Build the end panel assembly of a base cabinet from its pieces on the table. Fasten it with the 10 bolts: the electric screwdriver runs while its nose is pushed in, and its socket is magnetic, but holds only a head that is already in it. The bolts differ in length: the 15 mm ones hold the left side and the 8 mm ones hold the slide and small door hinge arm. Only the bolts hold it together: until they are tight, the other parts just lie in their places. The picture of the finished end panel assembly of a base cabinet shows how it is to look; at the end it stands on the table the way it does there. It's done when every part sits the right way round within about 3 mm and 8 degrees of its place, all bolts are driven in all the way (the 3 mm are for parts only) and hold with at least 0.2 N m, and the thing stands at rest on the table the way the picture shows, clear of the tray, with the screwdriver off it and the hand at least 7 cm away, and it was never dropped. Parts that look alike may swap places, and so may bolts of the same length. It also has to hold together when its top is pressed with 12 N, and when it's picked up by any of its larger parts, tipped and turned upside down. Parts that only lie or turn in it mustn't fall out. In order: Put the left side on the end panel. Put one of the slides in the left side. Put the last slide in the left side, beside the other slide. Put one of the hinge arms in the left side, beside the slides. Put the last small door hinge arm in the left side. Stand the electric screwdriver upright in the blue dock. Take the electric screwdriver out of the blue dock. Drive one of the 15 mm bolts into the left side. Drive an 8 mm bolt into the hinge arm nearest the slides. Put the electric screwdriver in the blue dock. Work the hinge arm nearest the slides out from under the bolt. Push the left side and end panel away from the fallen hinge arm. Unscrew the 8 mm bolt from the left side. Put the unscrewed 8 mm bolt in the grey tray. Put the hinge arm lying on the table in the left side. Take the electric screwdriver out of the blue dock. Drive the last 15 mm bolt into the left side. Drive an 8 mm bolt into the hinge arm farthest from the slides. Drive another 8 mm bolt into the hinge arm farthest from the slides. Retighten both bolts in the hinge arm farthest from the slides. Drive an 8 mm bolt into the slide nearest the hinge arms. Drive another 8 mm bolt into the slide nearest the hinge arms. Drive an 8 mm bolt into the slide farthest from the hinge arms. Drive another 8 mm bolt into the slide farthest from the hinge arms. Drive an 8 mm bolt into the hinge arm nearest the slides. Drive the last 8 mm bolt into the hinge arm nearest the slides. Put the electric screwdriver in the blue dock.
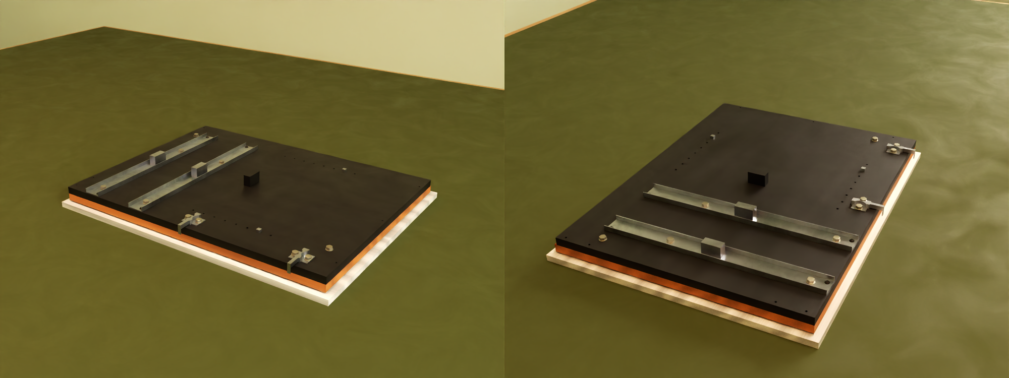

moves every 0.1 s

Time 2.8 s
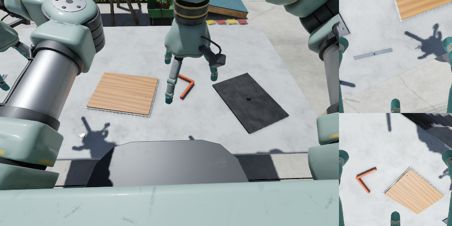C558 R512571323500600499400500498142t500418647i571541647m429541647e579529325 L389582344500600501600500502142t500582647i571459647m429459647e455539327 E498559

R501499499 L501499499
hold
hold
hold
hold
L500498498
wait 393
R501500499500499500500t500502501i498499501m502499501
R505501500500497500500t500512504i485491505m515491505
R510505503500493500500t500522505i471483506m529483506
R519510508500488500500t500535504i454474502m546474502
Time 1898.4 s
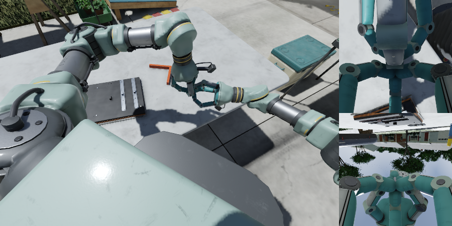C559 R521614343402510518479447418002t500492632i508504632m492505632e604583271 L517614345519598495529489405000t500508633i508496632m495497631e437568350 E530559

Ri494498496
hold
hold
Lt500497498
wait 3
Rt500503498 Lt500498499i498502498m501501499
Ri494499496 Lt500499500i499500500m501500500
Lt500502500i501499500m499499500
Lt500503500i503499500m497499500
Lt500503500i503499500m497498500
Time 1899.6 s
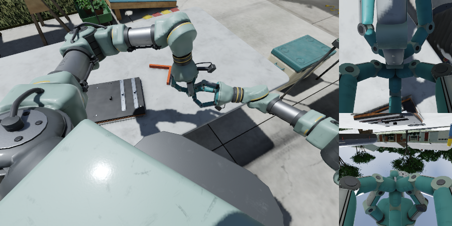C559 R521614343402510518479447418002t500492632i508505632m492505632e604583271 L517614345519598495529489405002t500510633i509495632m494496631e437568350 E530559

Li502499500
Ri494498497 Lt500501500m497499501
Lm498499501
Lm498499501
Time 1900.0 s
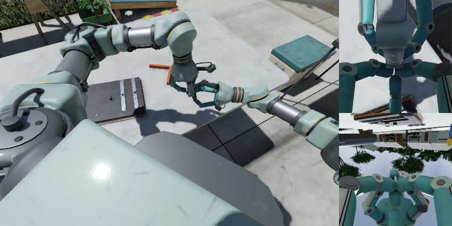C559 R521614343402510518479447418002t500492632i508505632m491504632e604583271 L517614345519598495529489405007t500512633i511494632m491495631e437568350 E530559

L500497499
L500495499t500503500i503498500m496498501
L499493499501500499500
L498491498503500497500t500507500i506497500m494497500
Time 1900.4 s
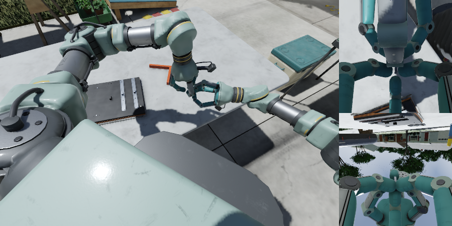C559 R521614343402510518479447418002t500492632i508505632m491504632e604583271 L517614345520598495529489405012t500514633i512493632m488493633e436568350 E530559

L496491497506500492500m495497500
L495493496509499488500t500506500i505497500m495497500
R499498499498501500500 L494495496511499484500t500506500i505497500m494497500
R499498499492501501500 L494496496513498482500t500506500i505497500m495497500e465519485
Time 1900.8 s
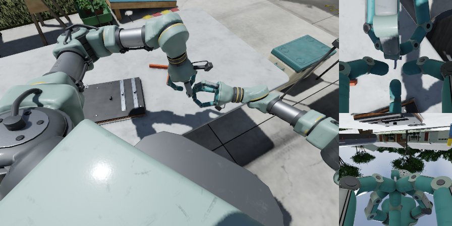C559 R521614343402510518479447418002t500492632i508505632m491504632e604583271 L516612344527596501529493404023t500520633i517490632m483490633e430569349 E530559

R499499499482502503500 L494496496514498481500t500505500i505497500m495497500
R500499498469503506500 L495497496513499482500
R500500498455505508500 L496497496510499486500
R501499498444506510500 L498497496507500490500
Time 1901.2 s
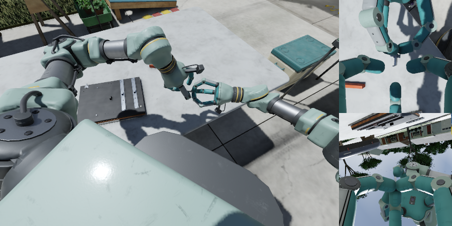C559 R521614343402510518480427435002t500492632i508505632m491504632e604581272 L515611344546587515530501405035t500526633i522487632m478487633e420574344 E530559

R501499498437507511500m507497494e498480511
R501499498435507512500
R501498499434507512500
R500499499434507512500m507497495 L500499499
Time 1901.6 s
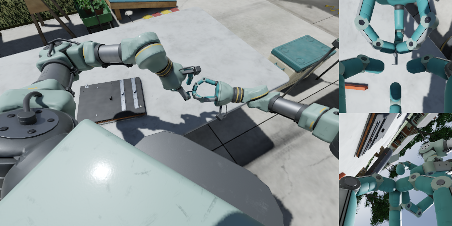C559 R521614343402510518489401495002t500492632i508505632m492505632e604575275 L515610344550584518530502405036t500526633i523487632m477487633e417575342 E530559

R500498499433507512500
R500498498433507512500
R500498498433507512500
R500498498434507512500
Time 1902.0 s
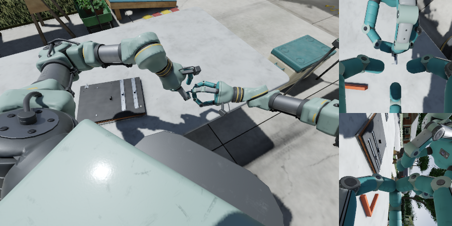C559 R521614343402510518503421561002t500492632i508505632m492505632e603569278 L515610344551584518530502405036t500526633i523487632m477487633e417575342 E530559

R500498499434508512500
R501499499435508512500e492488509
R501499499436507512500e494494506
R501499499442506511500e497500502
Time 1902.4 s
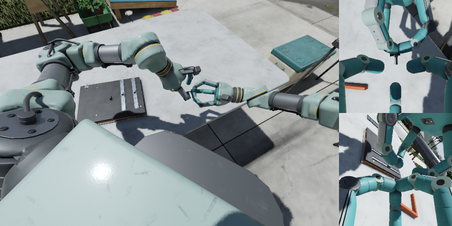C559 R521614343402510519516478596002t500492632i508505632m492505632e601564280 L515610344550584518530502405036t500526633i523487632m477487633e417575342 E530559

R501498499454505509500
R500498498468503506500
R500498498482502503500
hold
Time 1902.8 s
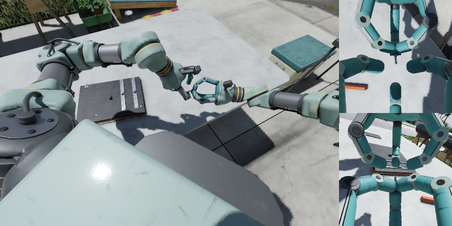C559 R521613343402510518520520596002t500492632i508505632m492505632e601563281 L515610344550584518530502405036t500526633i523487632m477487633e417575342 E530559

hold
hold
hold
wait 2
Rt500502499i494498496
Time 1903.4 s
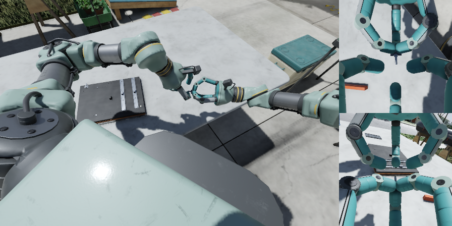C559 R521613343402510518520523595002t500492632i508505632m492505632e601563281 L515610344550584518530502405036t500526633i523487632m477487633e417575342 E530559

hold
hold
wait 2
Rt500503498
hold
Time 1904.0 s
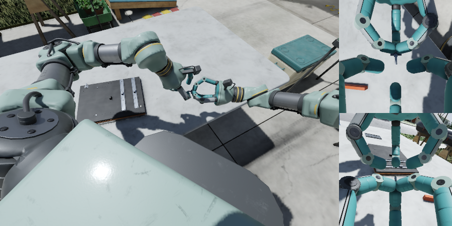C559 R521613343402510518520523595002t500492632i508505632m492505632e601563281 L515610344550584518530502405036t500526633i523487632m477487633e417575342 E530559

hold
hold
hold
Rm507497496 Lt500496500i497502500m503502500
Lt500496499i498501499m502501499
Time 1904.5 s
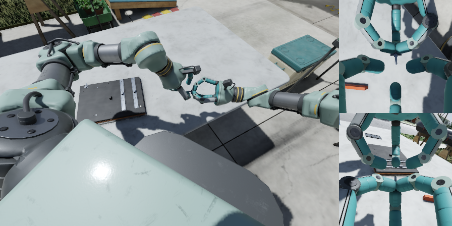C559 R521613343402510519520523595002t500492632i508505632m491505632e601563281 L515610344550584518530502405035t500525633i522487632m478487633e417575342 E530559

Ri494499496 L501500499500499499500t500495498i495503498m505503498
Rm508497495 L502501499t500495498i494503497m506503497
L502503499499499498500t500497499i497502499m503502499
Rm507497495 L503504500t500497499i497502498m503502498
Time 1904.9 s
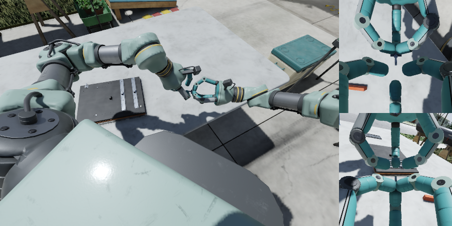C559 R521613343402510519520523595002t500492632i507505632m492505632e601563281 L515611344551584518530502405023t500519631i517490630m483490630e417575342 E530559

L503504500499500498500i499501500m501501500
L503504500499499498500t500497499i497502499m503502499
L503505499499499498500m503502499
L504506500499499498500t500497500i497502499m503502499
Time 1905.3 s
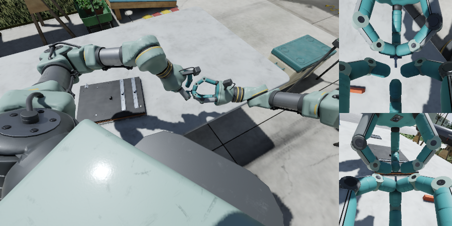C559 R521613343402510519520523595002t500492632i507505632m492505632e601563281 L516613344553583517531500405017t500516630i514492629m486492629e417577341 E530559

L505506500i497501500m503501500
L505506501500500499500t500497500i497501500m503501500
L505506500
Ri494498497 L504505500t500497500i498502500m502502500
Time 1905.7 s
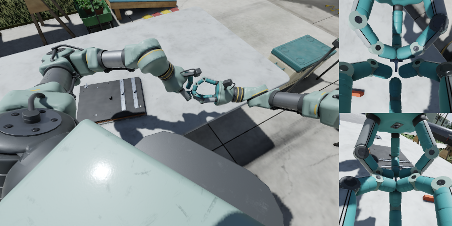C559 R521613343402510519520523595002t500492632i507505632m492505632e601563281 L517615345554583517531499405011t500514630i512493629m488493629e417579341 E530559

L504504500i498502500m502502500
Lt500498500i498502500m502502500
Lt500497499i497501499m503501499
Li497501499m503501499
